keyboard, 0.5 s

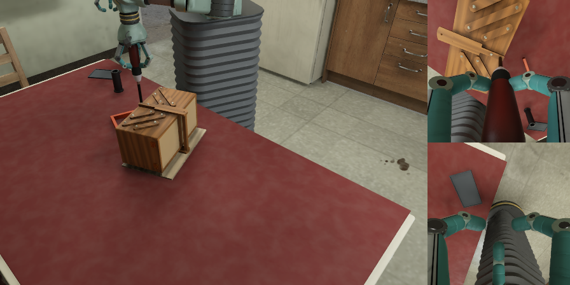R -529 544 1807, 0 100 0, 80 0 61, 40, tips 0 -28 133, 24 14 133, -24 14 133. L -262 513 1087, 1 100 -3, -85 -1 -53, 25, tips 0 23 131, 18 -9 131, -17 -8 131. Base. Camera 835, 0 61 79, 100 1 0

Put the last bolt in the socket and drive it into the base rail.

R> x1 L> a1 r5 w1 x15
